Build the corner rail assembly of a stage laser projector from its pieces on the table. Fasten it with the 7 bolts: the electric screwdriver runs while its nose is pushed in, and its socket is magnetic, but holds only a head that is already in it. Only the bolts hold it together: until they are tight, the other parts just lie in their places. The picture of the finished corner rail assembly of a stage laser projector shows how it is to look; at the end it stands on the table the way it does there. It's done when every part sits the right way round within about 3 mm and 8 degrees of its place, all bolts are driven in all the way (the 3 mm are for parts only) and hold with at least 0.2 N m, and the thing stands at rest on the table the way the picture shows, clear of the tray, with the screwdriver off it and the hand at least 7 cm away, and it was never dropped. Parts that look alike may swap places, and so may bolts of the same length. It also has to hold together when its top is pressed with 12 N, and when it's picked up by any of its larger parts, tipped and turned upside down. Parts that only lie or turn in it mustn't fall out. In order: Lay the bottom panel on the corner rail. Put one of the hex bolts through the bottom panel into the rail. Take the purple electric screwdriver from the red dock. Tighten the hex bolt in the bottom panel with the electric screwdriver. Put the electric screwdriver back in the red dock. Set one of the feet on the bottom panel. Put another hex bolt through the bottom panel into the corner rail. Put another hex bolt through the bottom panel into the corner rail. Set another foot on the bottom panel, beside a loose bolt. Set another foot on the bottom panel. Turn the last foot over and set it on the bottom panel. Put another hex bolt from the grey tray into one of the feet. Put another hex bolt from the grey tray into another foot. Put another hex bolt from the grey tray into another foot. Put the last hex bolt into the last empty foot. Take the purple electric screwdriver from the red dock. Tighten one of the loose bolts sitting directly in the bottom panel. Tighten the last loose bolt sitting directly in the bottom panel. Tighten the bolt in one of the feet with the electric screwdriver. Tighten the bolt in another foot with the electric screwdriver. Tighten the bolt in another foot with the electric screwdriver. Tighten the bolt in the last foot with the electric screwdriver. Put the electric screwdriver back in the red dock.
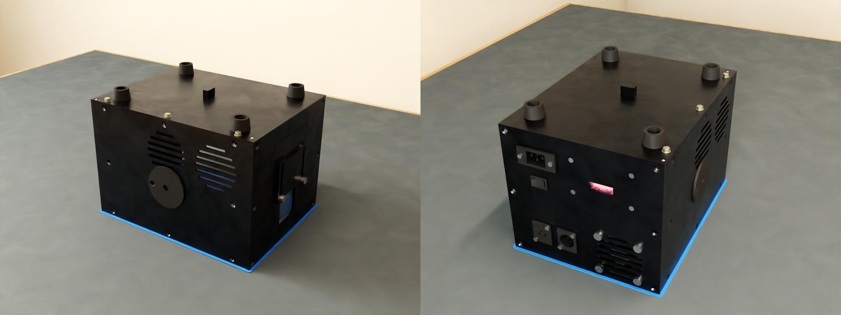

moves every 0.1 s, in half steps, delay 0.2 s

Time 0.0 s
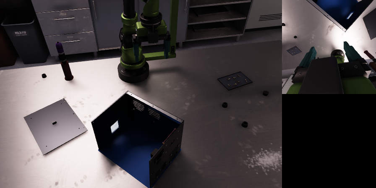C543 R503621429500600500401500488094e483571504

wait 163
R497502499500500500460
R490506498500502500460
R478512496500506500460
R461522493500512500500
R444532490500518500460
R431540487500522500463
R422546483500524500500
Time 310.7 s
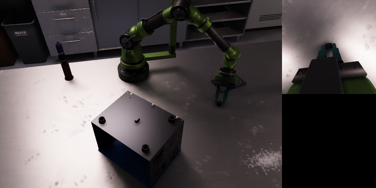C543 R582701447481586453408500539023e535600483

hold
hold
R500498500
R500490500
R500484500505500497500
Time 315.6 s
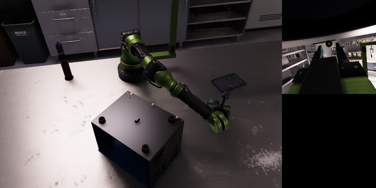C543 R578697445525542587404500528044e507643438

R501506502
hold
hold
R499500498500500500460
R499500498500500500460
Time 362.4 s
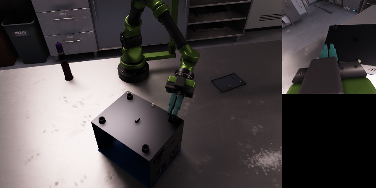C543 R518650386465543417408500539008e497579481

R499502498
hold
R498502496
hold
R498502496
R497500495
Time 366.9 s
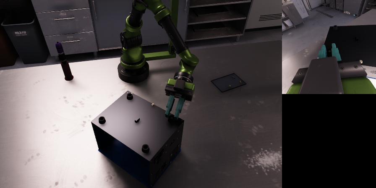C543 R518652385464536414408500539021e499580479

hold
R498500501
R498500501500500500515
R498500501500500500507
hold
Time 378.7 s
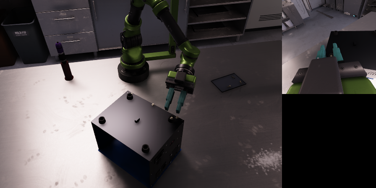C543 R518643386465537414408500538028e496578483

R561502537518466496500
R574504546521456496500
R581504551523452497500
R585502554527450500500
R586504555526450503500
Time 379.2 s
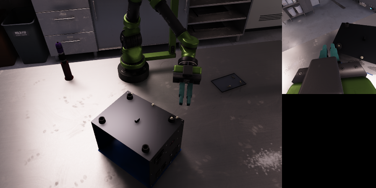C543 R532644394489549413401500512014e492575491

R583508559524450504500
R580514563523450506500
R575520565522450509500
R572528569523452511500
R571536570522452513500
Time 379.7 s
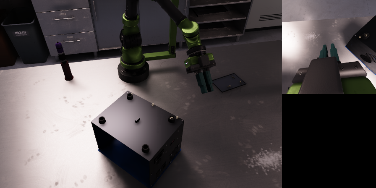C543 R555646410525568431406499466014e489573497

R568542573521450514500
R563546578519450515500
R560550580516452519500e513520442
R558552581514452520500
R556550577513452521500
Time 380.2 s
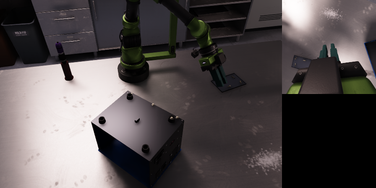C543 R574656430541583461431500427014e491575489

R555550578511452521500
R554552576509452522500
R555552575507452523500
R555552573505452524500
R554552572503452523500
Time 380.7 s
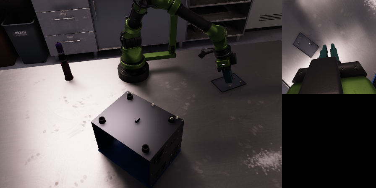C543 R589670451533594489471499404014e501584474

R553552570501452524500
R552550568498452523500
R551548566496454522500
R548546561495456521500
R540544549495464516500
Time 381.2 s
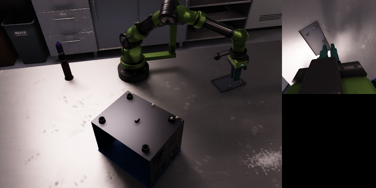C543 R604684471512599502517500401014e524599470

R522536527496482509500
R506526508498494501500
hold
R500504500
hold
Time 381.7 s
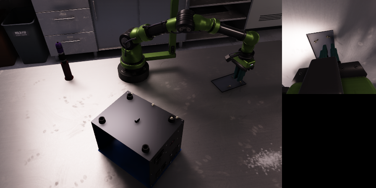C543 R612694481499600500542500409014e539611476

R500500500
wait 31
R496502497
R491504496500502500500
R486508494
R483512493500502500500
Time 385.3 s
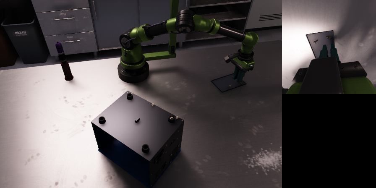C543 R612695481500600500542500409014e539611476

R479514490500504500500
R479514490
R485514492500502500500
R488512495
R493510495
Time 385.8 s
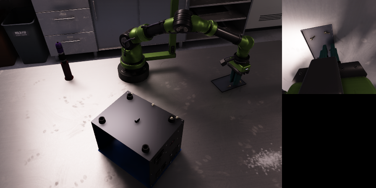C543 R607698479500600500539500408014e536609473

R496508497
R500506500
R502504499
hold
hold
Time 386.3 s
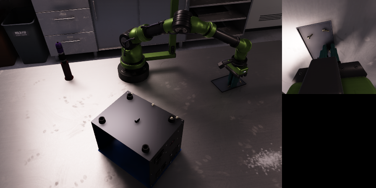C543 R605701478500600500539500408014e535610472

R500500500500500500486
hold
hold
hold
hold
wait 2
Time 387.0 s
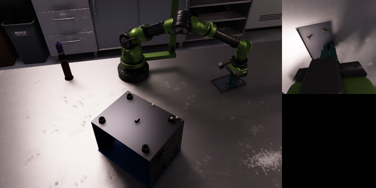C543 R605701478500600500539500408008e536610472

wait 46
R500496500
R500490500
R497480499500502500500
R494472496502506499500
R479468490502518495500
R462468483504532489500e444456481
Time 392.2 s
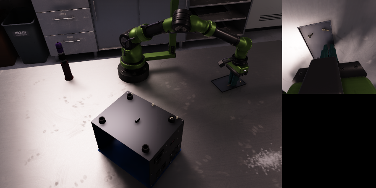C543 R605698478500600500537500407008e535608472

R447468475504542485500
R437470469504548480500
R432472462501550479500
R432472458499552480500
R433470460499552480500
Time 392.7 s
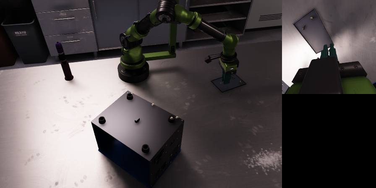C543 R592689471515599500503499400008e519595469

R432470462497552481500
R432470462494552483500
R433468460491552482500
R430466459489552483500
R430466459487552484500
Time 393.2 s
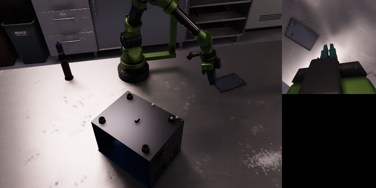C543 R574681460529594485455500411008e499580481

R430468459487552487500
R428470458485550487500
R425470457483552488500
R428470458483552488500
R428468460482552491500
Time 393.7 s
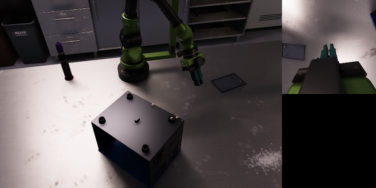C543 R554672449529586458418500443008e489572503

R427468461481554494500
R424468460480554496500
R422468461479552497500
R422466461479552499500
R420466462479552502500
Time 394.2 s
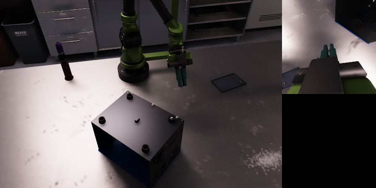C543 R533664437507575434401500489008e484571514

R417466463479554504500
R418466465480554505500
R420466469481552507500
R420464469480552510500
R418466470481552512500
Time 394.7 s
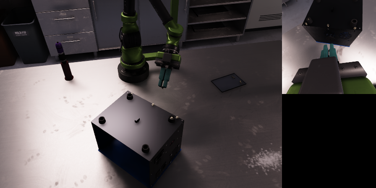C543 R511654427470561426408500538008e485571513

R419468471484552513500
R418466474485552514500
R420464475486552516500
R433474478489544514500
R449492483493532513500
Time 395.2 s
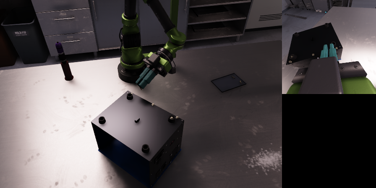C543 R489645420431544443437500577008e487572500

R470506490496518509500e498512456
R491514496
R500512500500502500500
hold
hold
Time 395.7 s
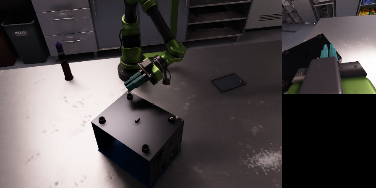C543 R479644416417536457454500589008e487575487

R500500500
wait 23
R500502500
R503508501499500498500
R505514502
R504516503
R501514502
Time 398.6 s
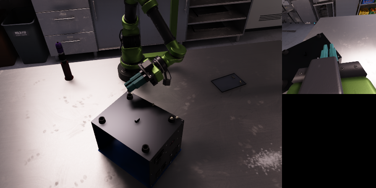C543 R480645417417536457454500589008e487575486

R500510500
R500508500
hold
R500504500
R500504500
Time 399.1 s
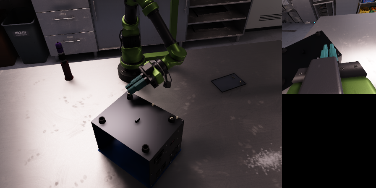C543 R480649417417536457454501589008e488576484

R500504500
R500506500
hold
R500502500
R497502499
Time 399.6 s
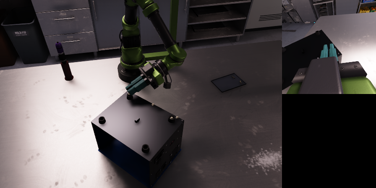C543 R480650417417536457454501589008e488577483

hold
hold
R495502498
hold
R495502498
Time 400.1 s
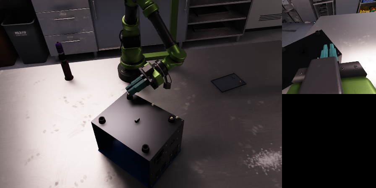C543 R480650417417536457454501589008e488577483

hold
R497500499
hold
R502500499499500503500
R504502500496500506500
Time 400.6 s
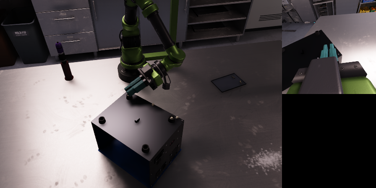C543 R479650416417536457454501589008e488577483

R505502502495500507500
R504500504496500506500
R504500503498500505500
hold
hold
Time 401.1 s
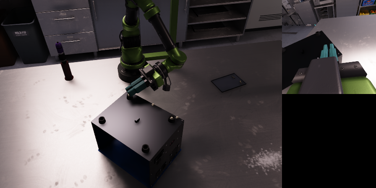C543 R480651417416531456454501589008e489578481

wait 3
R500498500500500500522
hold
R500500500
hold
hold
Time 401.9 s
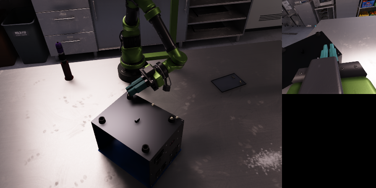C543 R480650417415530456454500589015e490578480

hold
hold
R500502500
R499506498
R497506499
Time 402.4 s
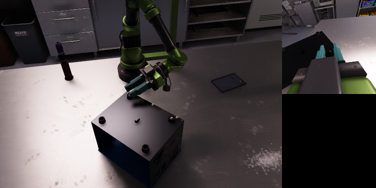C543 R480650417415530456454500589030e490578480

R498506501500500500487
R498504501
R499502498
hold
R501500497
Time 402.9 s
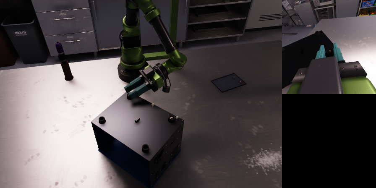C543 R480652417415530456454501589028e490578479

R502500499
R503498501
R502498504
R500498504
hold
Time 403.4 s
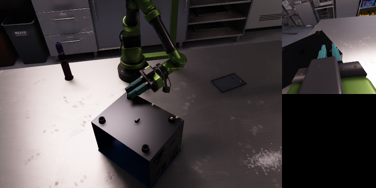C543 R480652417415530456454500589021e490578479

R497500499
R496500497
R498500496
R501500497
hold
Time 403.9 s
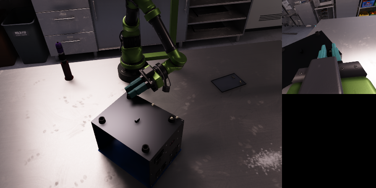C543 R480652417415530456454500589021e490578480

R502500499
R503500501
hold
R500502500500500500515
R500502500500500500507
